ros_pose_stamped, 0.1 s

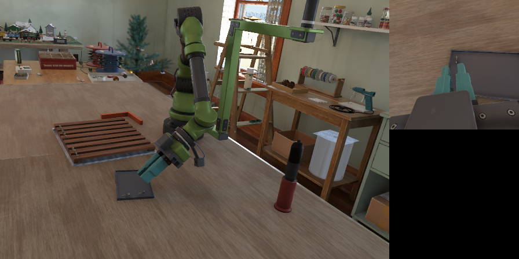R 306 365 59, 76 1 -65, 1 -100 0, 12. Camera 584 1042 476, -49 -80 -36, -87 48 11
pose: {position: {x: 0.3062, y: 0.3649, z: 0.0586}, orientation: {x: -0.910, y: -0.005, z: -0.415, w: 0.002}}
gripper: {position: 0.0121}

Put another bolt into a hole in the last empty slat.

pose: {position: {x: 0.3061, y: 0.3647, z: 0.0497}, orientation: {x: -0.910, y: -0.014, z: -0.415, w: 0.006}}
